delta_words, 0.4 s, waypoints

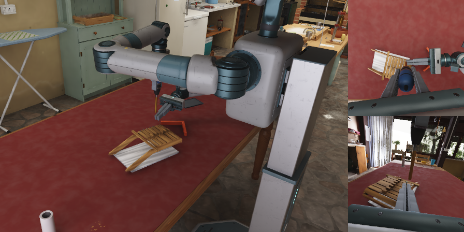R -36 704 1340, -48 20 -85, -87 0 49, 2. L -47 538 1334, -2 100 0, 46 1 89, 36. Camera 1594, 3 46 89, 100 -6 0

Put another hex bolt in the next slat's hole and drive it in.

R right 0 close 2 L right 4 down 6 near 5 close 36
